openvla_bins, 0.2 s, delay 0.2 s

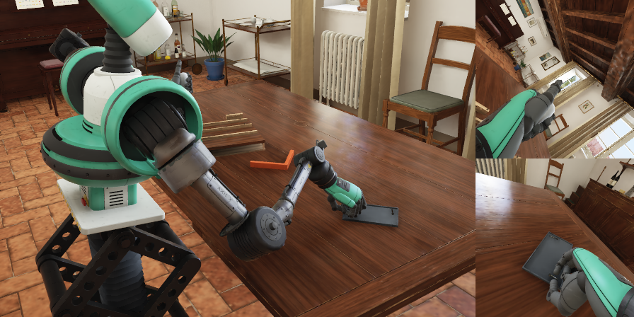R 308 154 1310, 9 78 62, 96 10 -27, 2, tips 18 34 106, 18 60 108, 6 44 74, -10 40 66, -22 39 60. L -144 -298 1672, 90 -39 18, 37 46 -81, 0, tips 69 -94 79, 21 -34 76, 5 -28 65, -11 -27 61, -26 -31 67. Base. Camera 706, -4 -91 -41

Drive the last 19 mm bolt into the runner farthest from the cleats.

128 128 128 128 128 128 7 128 128 128 128 128 128 128 128 128 128 128 128 128 128 128 128 128 128 128 128 128 0 128 128 128 128 128 128 128 128 128 128 128 128 128 128 128 128 128 128
